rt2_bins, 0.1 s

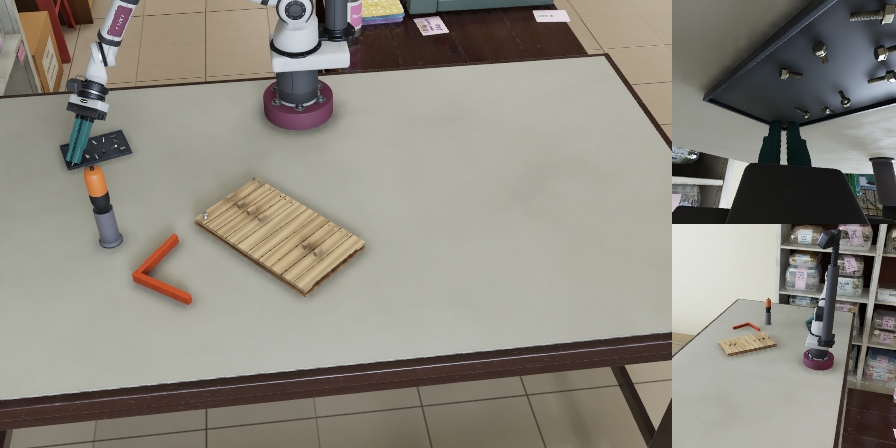R 146 -524 17, 62 -35 -71, 49 87 0, 6. Camera 1654 -99 1130, -73 8 -67, 12 99 -1

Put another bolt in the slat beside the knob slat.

0 128 128 130 128 128 128 255
